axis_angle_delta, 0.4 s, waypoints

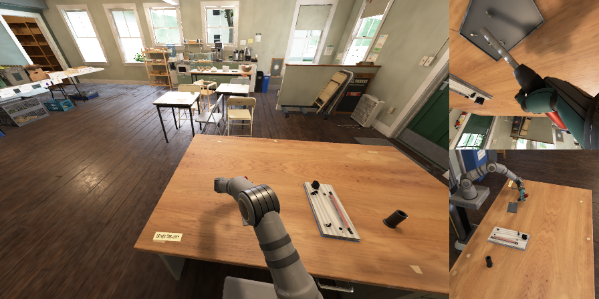R 572 70 113, 33 -94 11, 42 4 -91, 0, tips 30 55 85, 17 30 60, 4 29 59. Base. Camera 27 171 732, 80 11 -60, 13 -99 0

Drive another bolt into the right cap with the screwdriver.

position: 0.7 1.9 -3.2; rotation: 0.12 0.73 0.68 5.6; thumb: -0.3 0.9 -0.5; index: 0.2 0.7 -1.7; middle: 0.0 1.0 -1.3
base: 0.0 0.0 0.0
